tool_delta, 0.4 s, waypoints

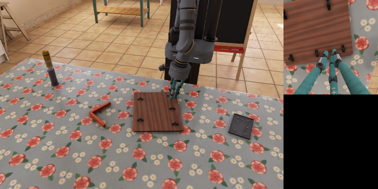R 157 717 930, -14 99 2, -53 -9 84, 18. Base. Camera 766, -1 60 80, 100 1 0

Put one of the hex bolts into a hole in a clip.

R501500501506495504500 B500500500
